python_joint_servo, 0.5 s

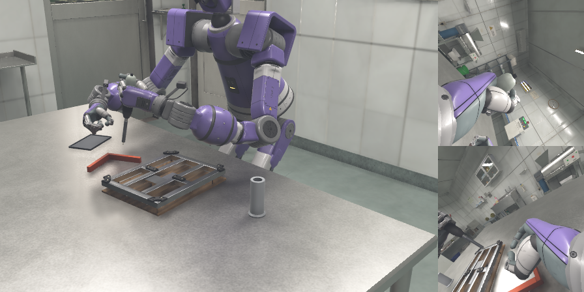R joints 37 37 -7 100 94 -49 20, 521 -143 122, -2 94 -33, 100 2 -2, 1, tips 17 35 106, 18 59 108, 7 43 74, -10 41 66. L joints 55 22 -19 98 120 -39 21, 540 11 314, -23 -93 30, -97 20 -12, 0, tips 35 -65 102, 20 -39 66, 5 -38 65, -10 -36 60. Torso joints 385. Base. Camera 1364 1209 636, -67 -65 -35, -69 72 -1
right.servo_j([0.649, 0.637, -0.124, 1.749, 1.649, -0.847, 0.357])
right.gripper.move(0.001)
right.move_thumb(0.017, 0.035, 0.106)
right.move_index(0.018, 0.059, 0.108)
right.move_middle(0.007, 0.043, 0.074)
right.move_ring(-0.010, 0.041, 0.066)
left.servo_j([0.966, 0.381, -0.337, 1.709, 2.089, -0.687, 0.369])
left.gripper.move(0.000)
left.move_thumb(0.035, -0.065, 0.102)
left.move_index(0.020, -0.039, 0.066)
left.move_middle(0.005, -0.038, 0.065)
left.move_ring(-0.010, -0.036, 0.060)
torso.move(0.385)
base.move(0.000, 0.000, 0.000)

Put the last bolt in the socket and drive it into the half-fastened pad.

right.servo_j([0.788, 0.987, -0.194, 1.987, 1.257, -1.037, 0.662])
right.move_thumb(0.017, 0.034, 0.106)
right.move_middle(0.006, 0.043, 0.074)
right.move_ring(-0.010, 0.041, 0.065)
left.servo_j([0.988, 0.588, -0.290, 1.671, 1.970, -0.537, 0.477])
left.move_thumb(0.035, -0.066, 0.102)
left.move_index(0.021, -0.047, 0.058)
left.move_middle(0.005, -0.046, 0.058)
left.move_ring(-0.011, -0.044, 0.054)
torso.move(0.384)
